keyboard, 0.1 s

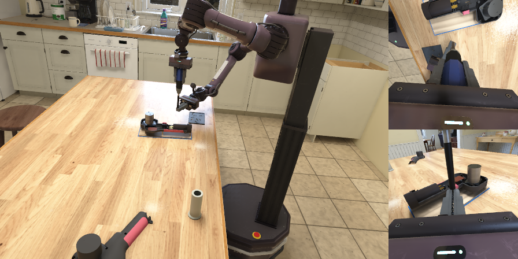R -29 632 1365, -58 14 -80, -81 0 59, 1. L -35 462 1356, 1 100 3, -96 0 28, 32. Base. Camera 725, 4 48 87, 100 -9 0

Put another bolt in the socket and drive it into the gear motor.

R> f1 z14 L> x32
